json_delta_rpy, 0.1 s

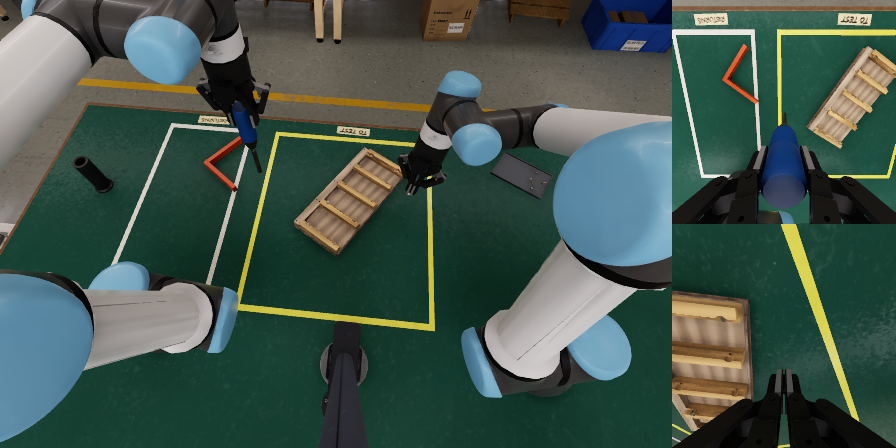R 441 -135 74, -22 15 -96, -44 -90 -4, 2. L 409 248 310, 1 0 -100, 0 -100 0, 35. Camera -96 7 845, 47 5 -88, 11 -99 0

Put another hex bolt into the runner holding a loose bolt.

{"right": {"position": {"x": -10.9, "y": 19.4, "z": 0.7}, "rotation": {"roll": 1.5, "pitch": 3.8, "yaw": -0.7}, "grip": 0.00}, "left": {"position": {"x": 0.0, "y": -0.1, "z": 0.0}, "grip": 0.23}}
